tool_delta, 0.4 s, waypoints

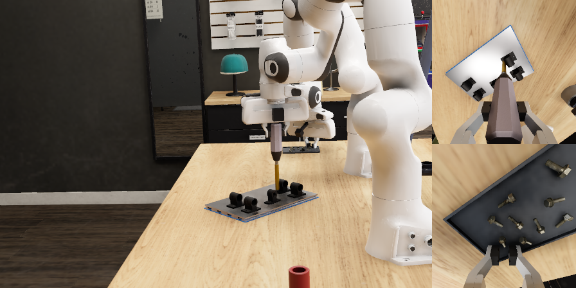R 356 582 2521, 0 100 0, -80 0 60, 12. L 162 396 1903, 0 100 0, 99 0 12, 33. Camera 600, -1 22 98, 100 5 0

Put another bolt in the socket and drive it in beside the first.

R504500501 L500500501500500499490
